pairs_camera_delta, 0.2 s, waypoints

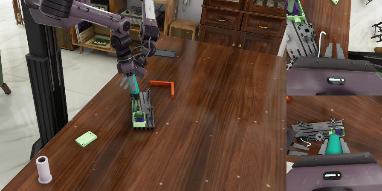R -42 -40 1320, 24 88 42, 7 41 -91, 36. L -93 -49 1467, -56 83 5, -83 -56 1, 12. Base. Camera 873, 4 -84 -54

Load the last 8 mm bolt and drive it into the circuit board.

R: position x=+1 y=+0 z=+0 rotation rx=+0.4 ry=+0.0 rz=+0.1 grip=-10 | L: position x=+0 y=+0 z=+0 | base forward=+0 left=+0 turn_left=+0.0
